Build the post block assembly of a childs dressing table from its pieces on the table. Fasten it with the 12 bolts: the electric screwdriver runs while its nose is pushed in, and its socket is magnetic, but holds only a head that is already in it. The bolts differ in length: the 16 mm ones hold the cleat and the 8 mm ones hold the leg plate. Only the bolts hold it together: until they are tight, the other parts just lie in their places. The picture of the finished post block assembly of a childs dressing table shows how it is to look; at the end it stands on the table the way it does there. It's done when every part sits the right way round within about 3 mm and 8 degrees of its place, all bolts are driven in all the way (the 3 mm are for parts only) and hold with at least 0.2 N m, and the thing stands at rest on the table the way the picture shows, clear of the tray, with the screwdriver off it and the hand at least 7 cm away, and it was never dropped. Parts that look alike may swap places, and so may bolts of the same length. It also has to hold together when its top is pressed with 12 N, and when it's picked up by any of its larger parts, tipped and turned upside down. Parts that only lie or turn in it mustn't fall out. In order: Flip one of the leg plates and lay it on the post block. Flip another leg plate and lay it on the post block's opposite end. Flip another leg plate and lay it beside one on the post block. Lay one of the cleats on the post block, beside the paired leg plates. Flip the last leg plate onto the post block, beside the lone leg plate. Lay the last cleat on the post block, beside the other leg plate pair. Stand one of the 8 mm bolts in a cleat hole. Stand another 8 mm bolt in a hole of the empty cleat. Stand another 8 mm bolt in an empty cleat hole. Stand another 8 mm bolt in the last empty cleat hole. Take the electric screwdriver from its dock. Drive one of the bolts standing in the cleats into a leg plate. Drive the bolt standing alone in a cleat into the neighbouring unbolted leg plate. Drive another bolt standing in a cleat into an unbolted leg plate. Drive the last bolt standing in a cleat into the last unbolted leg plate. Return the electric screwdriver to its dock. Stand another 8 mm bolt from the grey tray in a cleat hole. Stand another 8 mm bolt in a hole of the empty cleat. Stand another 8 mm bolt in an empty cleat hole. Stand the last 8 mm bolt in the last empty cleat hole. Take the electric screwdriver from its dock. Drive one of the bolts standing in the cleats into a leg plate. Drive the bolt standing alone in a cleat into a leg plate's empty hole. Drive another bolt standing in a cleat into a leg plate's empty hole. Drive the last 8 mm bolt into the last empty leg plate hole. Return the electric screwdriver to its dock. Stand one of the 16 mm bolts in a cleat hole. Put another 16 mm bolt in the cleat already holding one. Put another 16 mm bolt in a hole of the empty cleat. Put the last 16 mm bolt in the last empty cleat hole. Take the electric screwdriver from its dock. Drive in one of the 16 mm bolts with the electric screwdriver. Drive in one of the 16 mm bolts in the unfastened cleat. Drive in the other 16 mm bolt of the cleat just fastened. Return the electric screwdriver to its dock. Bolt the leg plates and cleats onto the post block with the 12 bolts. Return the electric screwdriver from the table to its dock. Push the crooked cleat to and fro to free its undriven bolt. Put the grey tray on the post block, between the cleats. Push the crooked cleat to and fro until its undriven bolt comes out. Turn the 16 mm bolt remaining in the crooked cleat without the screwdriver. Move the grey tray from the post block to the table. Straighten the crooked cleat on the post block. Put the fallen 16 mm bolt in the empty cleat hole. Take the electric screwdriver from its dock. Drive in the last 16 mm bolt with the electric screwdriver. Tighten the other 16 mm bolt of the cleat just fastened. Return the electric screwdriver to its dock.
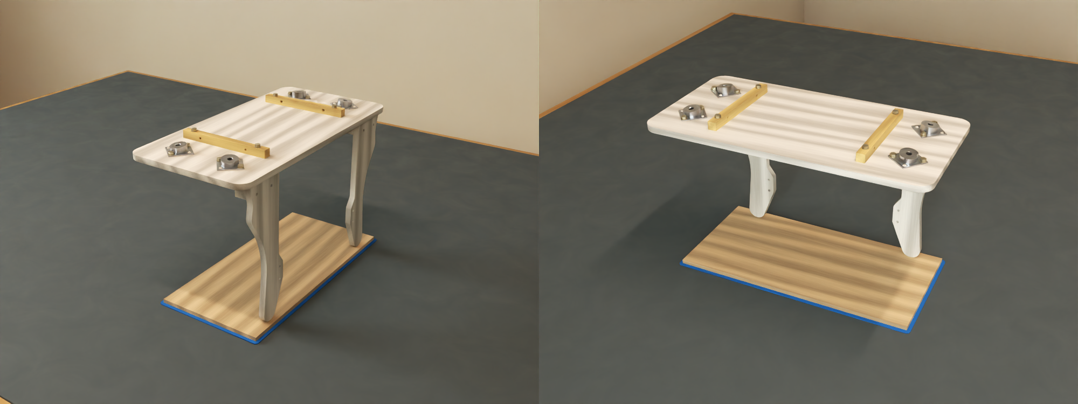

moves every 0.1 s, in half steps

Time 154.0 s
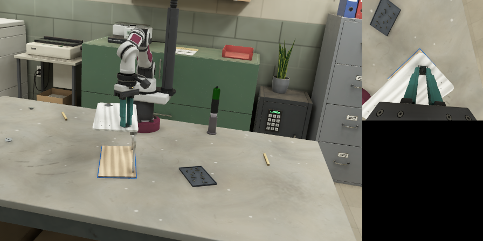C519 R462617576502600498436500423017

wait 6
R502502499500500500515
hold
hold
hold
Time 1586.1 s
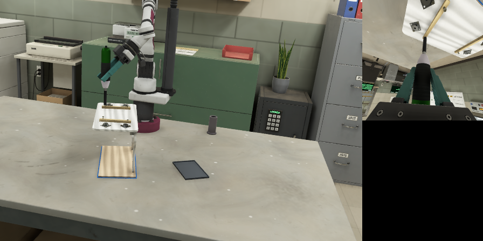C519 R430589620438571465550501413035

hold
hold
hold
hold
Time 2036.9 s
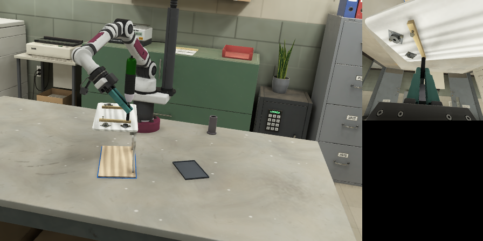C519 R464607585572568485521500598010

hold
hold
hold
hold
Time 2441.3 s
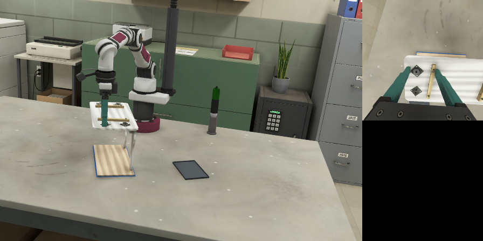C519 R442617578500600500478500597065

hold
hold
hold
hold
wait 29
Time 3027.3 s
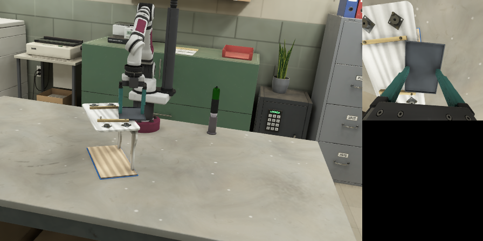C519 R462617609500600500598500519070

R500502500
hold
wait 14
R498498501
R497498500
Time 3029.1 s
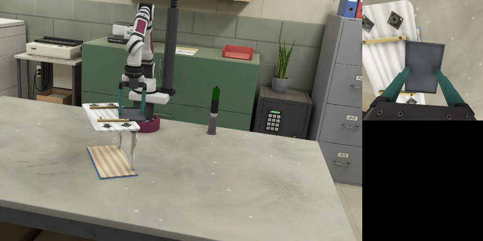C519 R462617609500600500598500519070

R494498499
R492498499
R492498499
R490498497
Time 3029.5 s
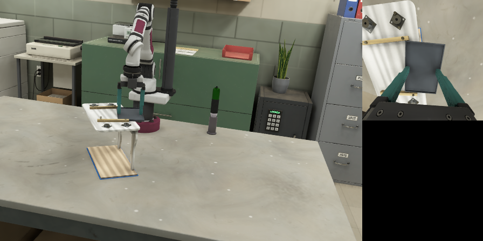C519 R460617609500600500598500519070

R492498499
R493498498
hold
R500500500
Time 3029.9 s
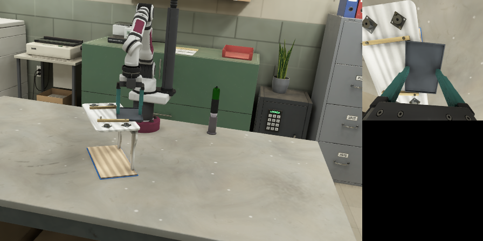C519 R460617608500600500598500518070

R501500502500498500500
hold
hold
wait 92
R500500500500496500500
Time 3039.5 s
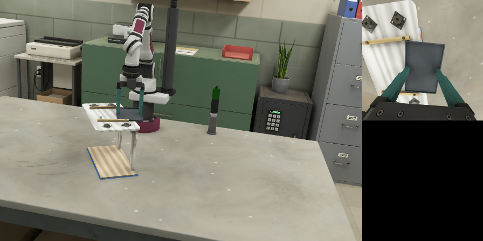C519 R460617608500600500598500518070

hold
R498502501
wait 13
R497502500
hold
R494502499
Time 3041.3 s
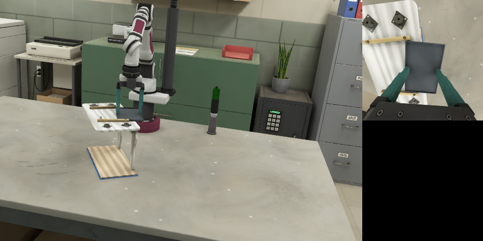C519 R460617608500600500598500520070

hold
hold
R497502500
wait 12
R496502498
hold
R493502498
hold
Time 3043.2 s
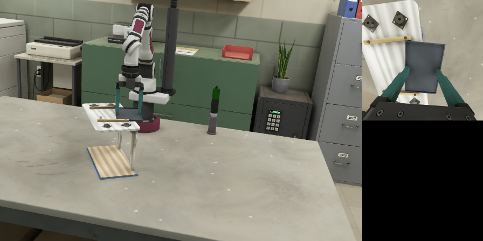C519 R459617608500600500598500519070

hold
hold
hold
hold
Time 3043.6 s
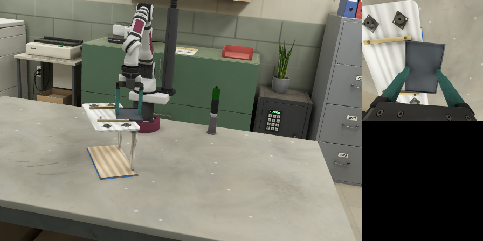C519 R459617608500600500598500519070

hold
hold
hold
hold
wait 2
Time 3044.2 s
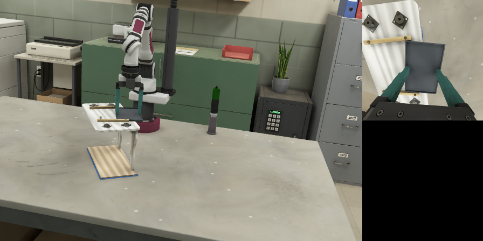C519 R459617608500600500598500519070

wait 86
R497502500
R500502500500500500500
hold
hold
R500504500
hold
hold
hold
hold
hold
hold
hold
hold
R500502500500500500490
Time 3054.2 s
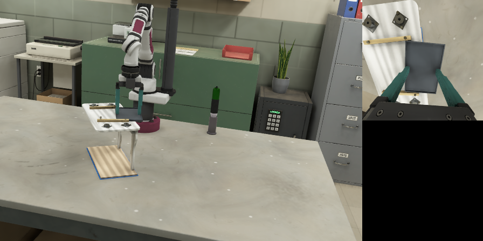C519 R459617608500600500598500519070

hold
hold
hold
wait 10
R499498498
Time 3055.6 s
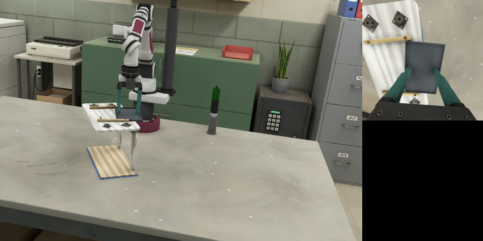C519 R459617608500600500598500519060

R499496498
R500496500
hold
R500498500
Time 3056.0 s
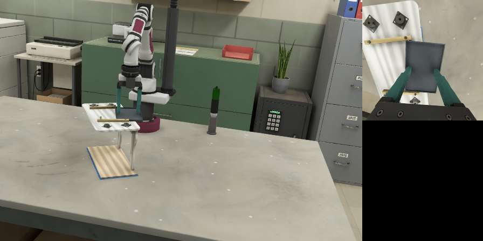C519 R459617608500600500598500519060

hold
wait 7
R500496500
R500490500
R502482499
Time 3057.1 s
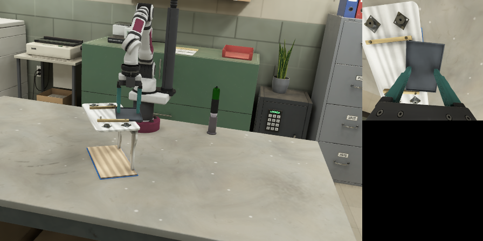C519 R459616608500600500598500519060

R499478496500496500500
R496476491500490500500
R494478485500484500500
R492482479500476500500
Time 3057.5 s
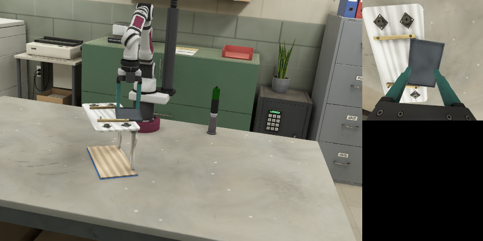C519 R459611606500600500597500526060

R491488474501468502500
R490494473501464502500
R489496471500462500519
R486496471500462500500
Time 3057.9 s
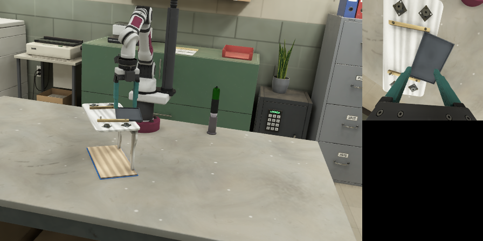C519 R456609601500600502587500549060

R486496471500462500500
R487496470498462501500
R487498472498462501500
R488498474498462501500
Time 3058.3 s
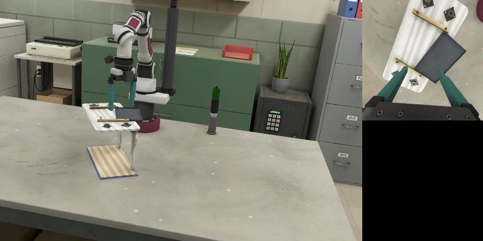C519 R454608594499600502570500571079

R488498474500464500500
R487498475500464500500
R485500476500462500500
R485502476500462500500
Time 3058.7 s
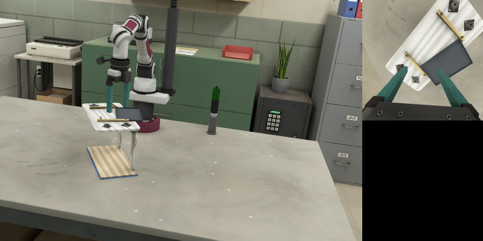C519 R451608589499600502548499588079

R488502477500462500500
R488500477497462500500
R486500478497462500500
R486502481500464500500
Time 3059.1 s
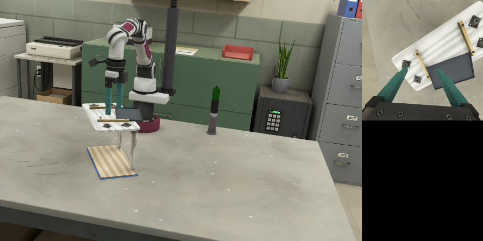C519 R448608584499600502522499597079

R486502481500464500500
R487502480500462500500
R487502480499462498500
R487504482499462498500
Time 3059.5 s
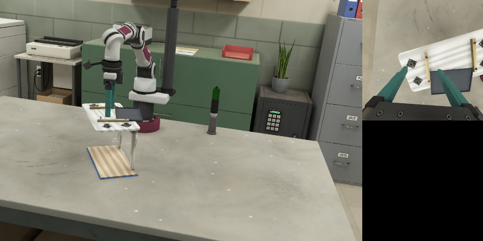C519 R446608580499600502495498600079

R487506482497462500500
R488508484498464501500
R489510486498468501500
R492510489499474498500
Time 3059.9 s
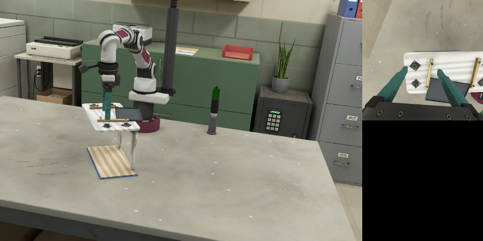C519 R443610577499600501469498595079

R494512492499482498500
R496510495500490500500
R499508498
R500504500500498500500
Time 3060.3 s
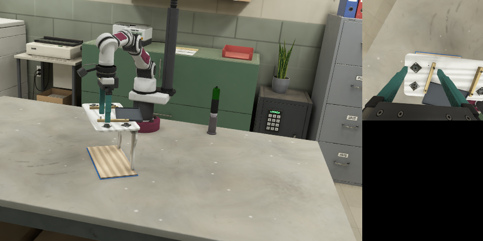C519 R442612576499600501461499592079

hold
hold
hold
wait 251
R499500498
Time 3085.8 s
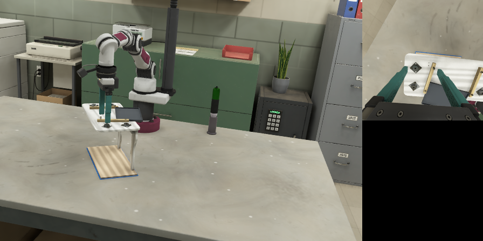C519 R443612576499600501460499592079

hold
R500502497
R500502497
R499502498
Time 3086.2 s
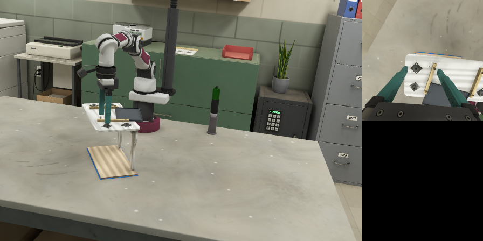C519 R442613575499600501460499592079

R500508500
R501516502
R501520502
R502518499
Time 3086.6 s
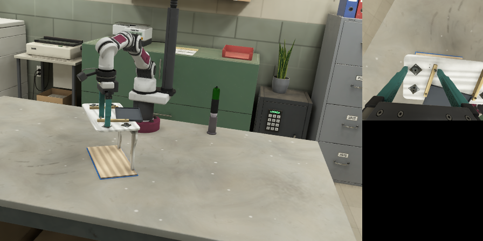C519 R443615576499600501460499592079

R500512500
R500508500
R500506500
R499504498
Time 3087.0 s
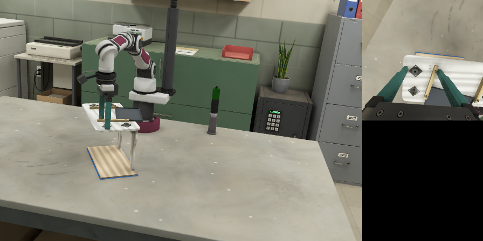C519 R443618576499600501460499592079

hold
hold
R500500500
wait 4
R500500500500498500492
hold
hold
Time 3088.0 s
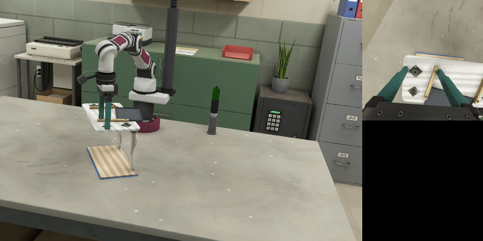C519 R442618576499600501460498591077

hold
R502500499500500500481
hold
hold
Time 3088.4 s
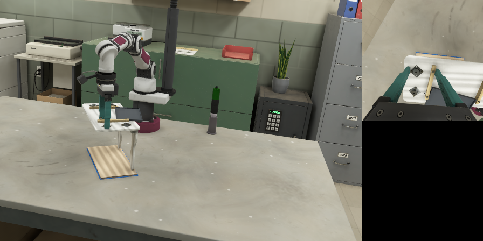C519 R443618575499600501460499592066

R500502503
R498502501
R500500500
hold
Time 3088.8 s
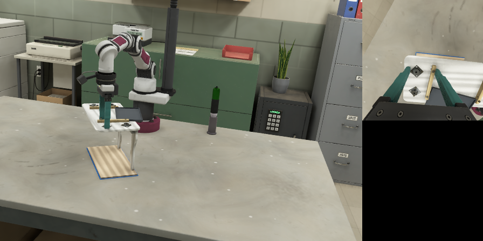C519 R443618575500600501460499592065

R499500498
hold
hold
hold
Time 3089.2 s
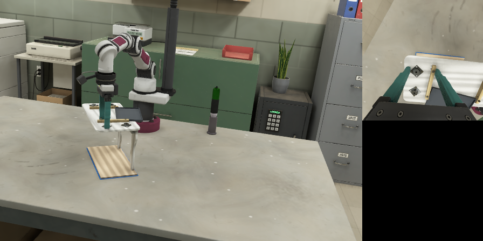C519 R443618575500600501460499592065

hold
hold
hold
hold
